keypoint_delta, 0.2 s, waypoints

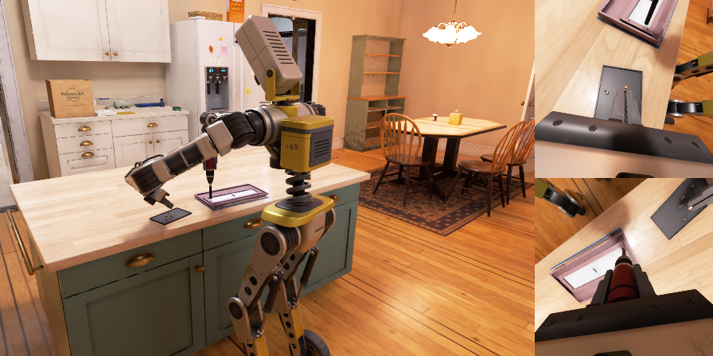R -243 438 1549, 0 100 0, -94 0 -35, 35. L -393 567 1411, 43 73 52, 77 0 -64, 2. Base. Camera 620, 1 30 95, 100 -2 0

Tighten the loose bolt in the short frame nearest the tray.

R502503497467500488532500512 L500500500497500503504500497 B500500500
